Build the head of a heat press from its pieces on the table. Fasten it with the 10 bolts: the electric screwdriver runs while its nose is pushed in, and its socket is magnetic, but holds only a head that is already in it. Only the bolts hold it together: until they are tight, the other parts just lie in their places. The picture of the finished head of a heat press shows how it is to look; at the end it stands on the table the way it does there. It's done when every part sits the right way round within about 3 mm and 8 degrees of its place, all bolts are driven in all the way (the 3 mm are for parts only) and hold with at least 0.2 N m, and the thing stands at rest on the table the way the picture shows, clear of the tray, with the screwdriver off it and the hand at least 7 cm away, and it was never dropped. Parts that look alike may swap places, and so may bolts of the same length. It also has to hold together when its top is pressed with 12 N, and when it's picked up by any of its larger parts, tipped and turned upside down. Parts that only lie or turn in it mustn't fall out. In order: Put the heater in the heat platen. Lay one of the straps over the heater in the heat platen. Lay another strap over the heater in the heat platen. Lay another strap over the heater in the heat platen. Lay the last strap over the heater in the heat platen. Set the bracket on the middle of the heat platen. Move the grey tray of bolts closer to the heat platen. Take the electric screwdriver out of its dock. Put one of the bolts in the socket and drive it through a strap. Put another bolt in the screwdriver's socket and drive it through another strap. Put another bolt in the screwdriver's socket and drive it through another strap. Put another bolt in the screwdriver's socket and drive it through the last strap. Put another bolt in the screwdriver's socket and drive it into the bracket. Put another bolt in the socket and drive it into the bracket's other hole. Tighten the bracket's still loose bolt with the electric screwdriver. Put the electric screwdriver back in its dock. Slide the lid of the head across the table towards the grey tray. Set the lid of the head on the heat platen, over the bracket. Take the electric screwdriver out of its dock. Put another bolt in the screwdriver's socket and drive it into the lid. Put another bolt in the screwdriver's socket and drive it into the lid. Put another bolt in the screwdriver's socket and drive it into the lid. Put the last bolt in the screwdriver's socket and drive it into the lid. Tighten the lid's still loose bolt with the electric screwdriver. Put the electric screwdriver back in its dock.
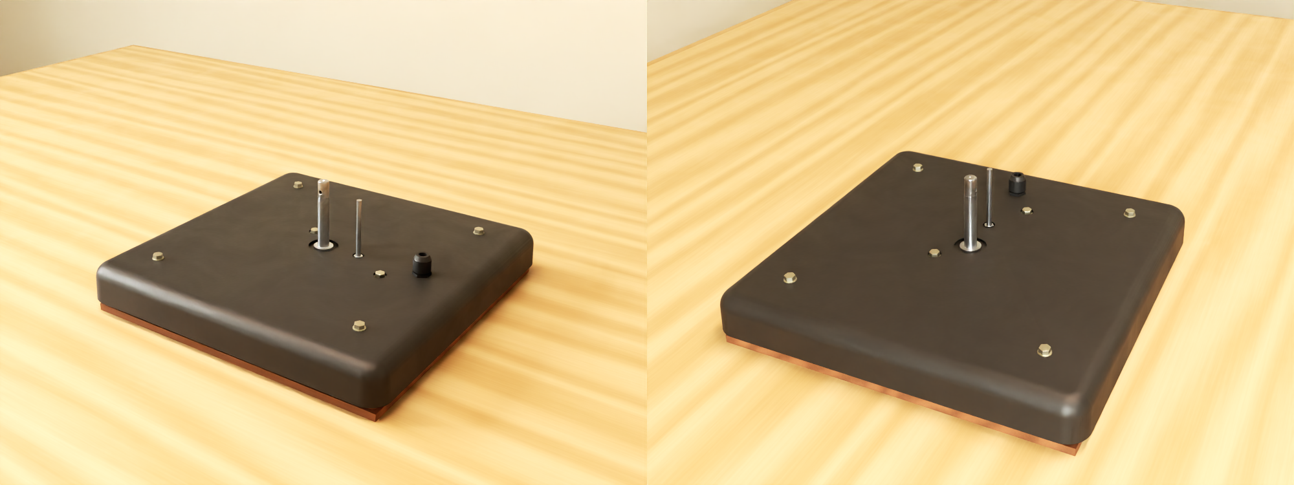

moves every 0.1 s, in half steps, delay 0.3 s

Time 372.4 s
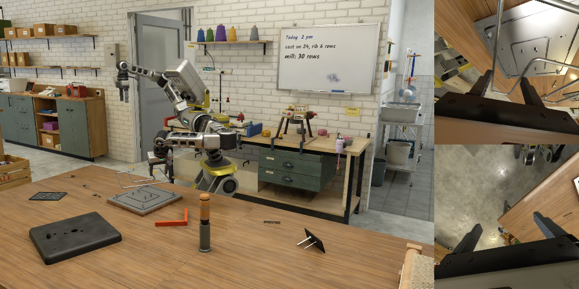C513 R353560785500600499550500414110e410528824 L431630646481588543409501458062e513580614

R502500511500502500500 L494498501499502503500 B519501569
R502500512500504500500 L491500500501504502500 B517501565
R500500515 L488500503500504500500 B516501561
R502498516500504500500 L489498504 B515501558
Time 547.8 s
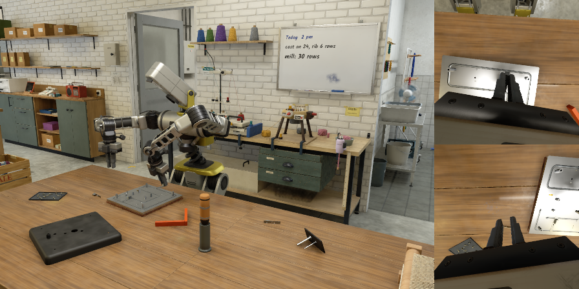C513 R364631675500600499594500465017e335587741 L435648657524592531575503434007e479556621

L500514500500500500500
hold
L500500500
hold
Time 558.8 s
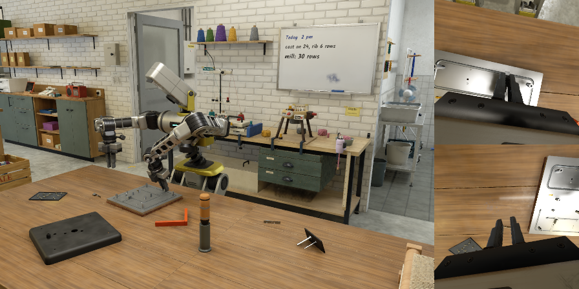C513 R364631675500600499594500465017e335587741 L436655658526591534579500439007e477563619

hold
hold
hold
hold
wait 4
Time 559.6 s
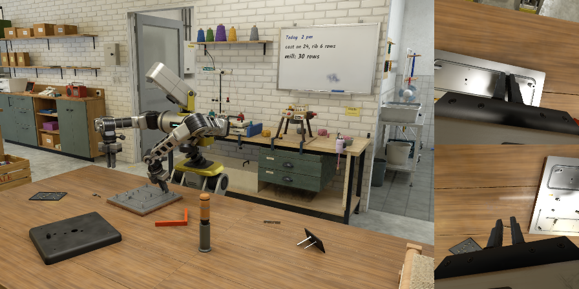C513 R364631675500600499594500465017e335587741 L436657658526591533579500438007e476564619

hold
hold
hold
L500502500500500500514
L500502500500500500510
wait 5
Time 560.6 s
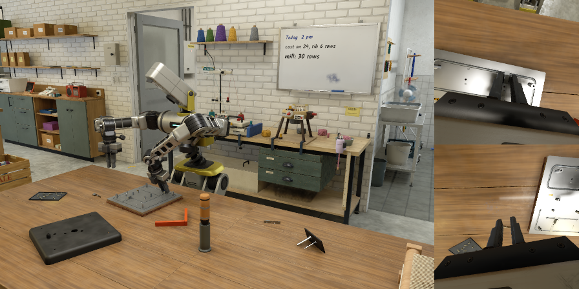C513 R364631675500600499594500465017e335587741 L436657658526591533579500438017e476564619

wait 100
E504500
E522500
E551500
E584500
E613501
E634501
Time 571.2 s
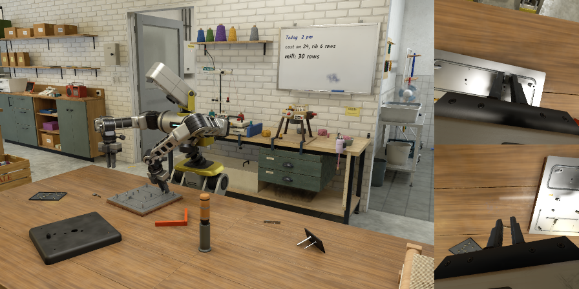C513 R364631675500600499594500465017e335587741 L436657658526591533579500438017e476564619

E645501
E643501
E630501
E607500
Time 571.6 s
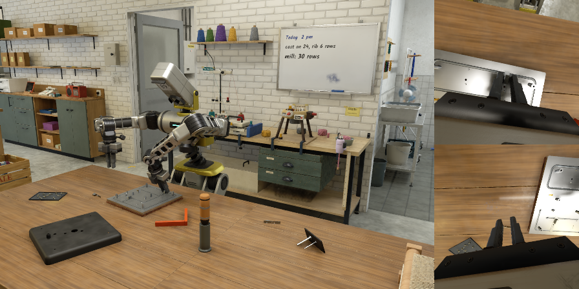C513 R364631675500600499594500465017e335587741 L436657658526591533579500438017e476564619

E575500
hold
hold
hold
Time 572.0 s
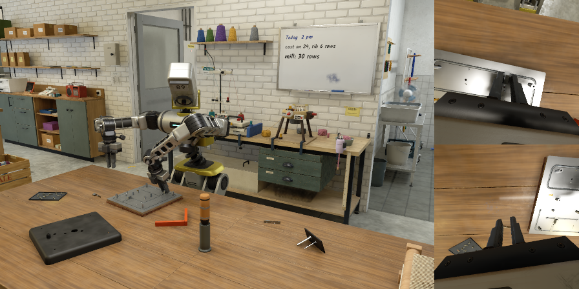C513 R364631675500600499594500465017e335587741 L436657658526591533579500438017e476564619

hold
hold
hold
hold
hold
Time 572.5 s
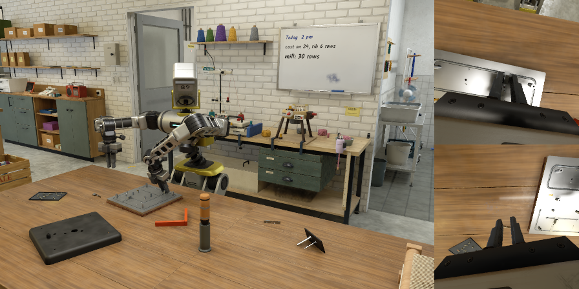C513 R364631675500600499594500465017e335587741 L436657658526591533579500438017e476564619

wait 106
L498488496
L497470492500500500505
L495448492
L496430496
L513434483498510498500
L536452464498522494500
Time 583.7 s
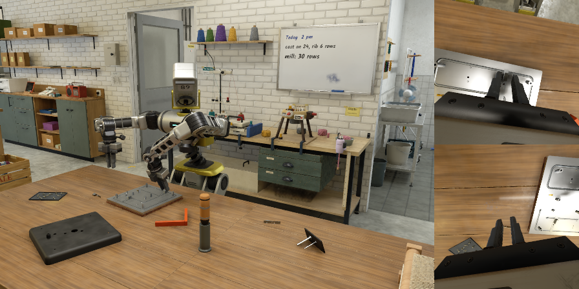C513 R364631675500600499594500465017e335587741 L436652657526591533579500439022e477563619

L549474451499530492500
L556496446497534490504e522490497
L558506446495534490500
L558506448495536490500
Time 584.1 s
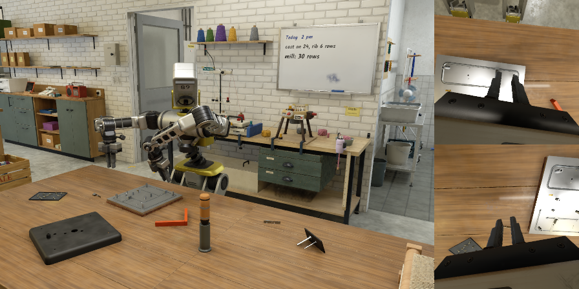C513 R364631675500600499594500465017e335587741 L440640651531591529572497430022e483556619

L560508450497536490500e527508490
L560508448497534490500e535516486
L560508448495536490500
L558508448495536490500e539518489
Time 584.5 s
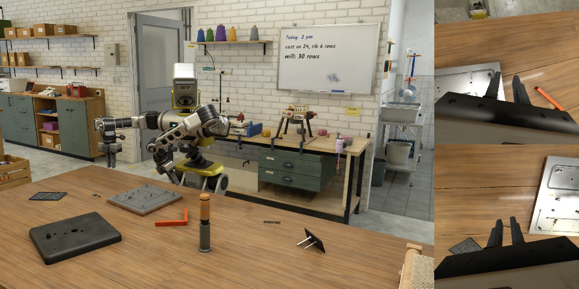C513 R364631675500600499594500465017e335588741 L453641639544588515550490414026e489554618

L558506450497536490500
R500500500 L559506452497536492505
L559506454495534492500e546510495
L559508456495534490500e551520493
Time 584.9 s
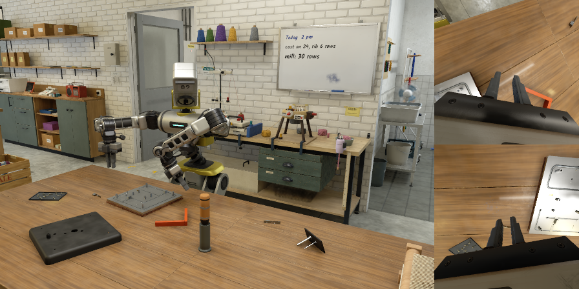C513 R364631675500600499594500465017e335587741 L466642628552585500524485404026e497558615

L559508458495536490500
L557506460497536490500
L555506462497534490500e552512504
L555506464495534492500e564526504
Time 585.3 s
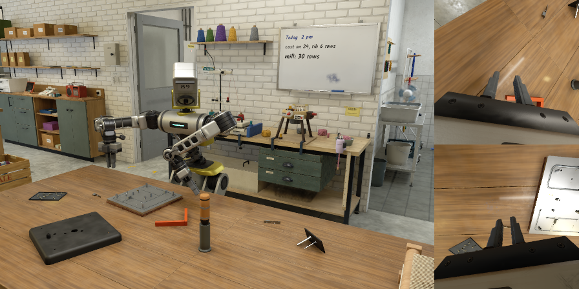C513 R364631675500600499594500465017e335587741 L480644617556581482496481402031e508561614

L556508466495536492500e576534509
L556508468497536490504e581538518
Re500498500 L560508470497536490500e588540526
L562506474495536490500e596540537
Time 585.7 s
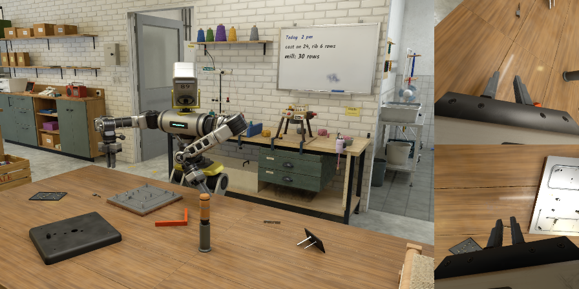C513 R364631675500600499594500465017e335587741 L492645609554577465468480407031e520564615

L562506478495534492500e597540549
L557506480497534492500e600542565
L556504480495536492500e597540579
L554506480495536490500
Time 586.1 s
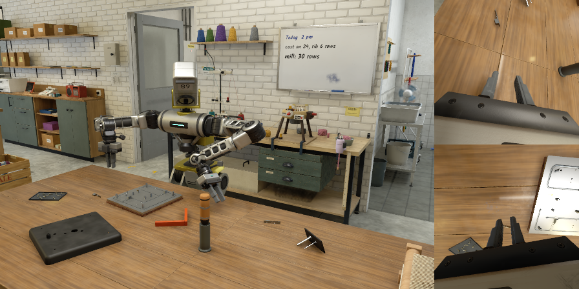C513 R364631675500600499594500465017e335587741 L506648603547572449443481420035e540572621

L555504482495536490500
L557508482495536492500e575520613
L557508484495536492500e559498608
L559508486497536490500e543480599
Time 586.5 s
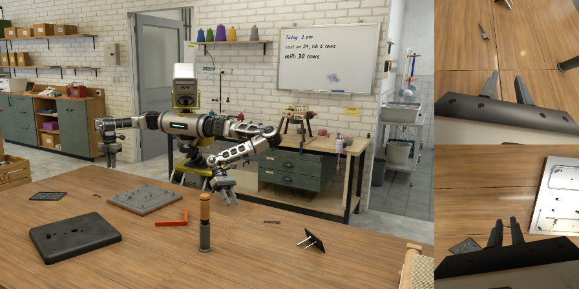C513 R364631676500600499594500465017e335588741 L518649598536567435423483439035e561581638

L559508488497536490500
L557506492495536492500
L557506494495536492500
L557506494497536490500
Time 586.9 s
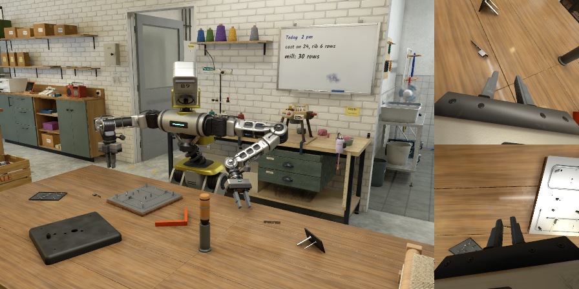C513 R364631675500600499594500465017e335586741 L531650595522563425408488463035e575582662

L556508496497536492500
L556508496495534492500
L548508497497530492500
L536506498498524494500
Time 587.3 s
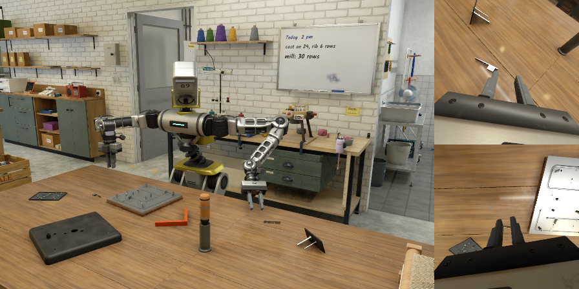C513 R364631675500600499594500465017e335586741 L544652593505559420401494490035e579577680

L522504499498514498500
L508502501500506500500
hold
hold
